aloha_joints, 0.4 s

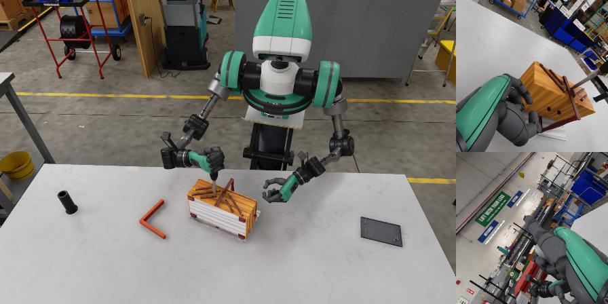R joints 57 21 -14 71 128 -79 24, 559 -95 369, -60 77 21, 80 59 12, 0, tips 67 95 79, 22 33 70, 5 30 60, -11 28 56, -27 35 68. L joints 20 24 -16 115 56 -53 58, 520 27 139, 0 -93 -36, -98 -6 17, 4, tips 17 -33 106, 18 -61 107, 6 -43 74, -10 -40 66, -21 -39 59. Torso joints 204. Base. Camera 1273 101 1053, -70 -19 -69, -26 97 -1
[0.344, 0.416, -0.283, 2.007, 0.975, -0.933, 1.016, 0.04, 0.017, -0.033, 0.106, 0.018, -0.061, 0.107, 0.006, -0.043, 0.074, -0.010, -0.040, 0.066, -0.021, -0.039, 0.059, 0.998, 0.375, -0.246, 1.233, 2.227, -1.378, 0.417, 0.00, 0.067, 0.095, 0.079, 0.022, 0.033, 0.070, 0.005, 0.030, 0.060, -0.011, 0.028, 0.056, -0.027, 0.035, 0.068, 0.204, 0.000, 0.000, 0.000]

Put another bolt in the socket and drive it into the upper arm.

[0.317, 0.486, -0.203, 2.068, 0.818, -1.007, 1.155, 0.00, 0.019, -0.046, 0.100, 0.020, -0.050, 0.102, 0.006, -0.043, 0.072, -0.010, -0.040, 0.063, -0.021, -0.039, 0.056, 1.003, 0.377, -0.244, 1.246, 2.227, -1.370, 0.436, 0.00, 0.064, 0.096, 0.080, 0.022, 0.035, 0.064, 0.005, 0.032, 0.058, -0.011, 0.029, 0.051, -0.027, 0.036, 0.064, 0.204, 0.000, 0.000, 0.000]
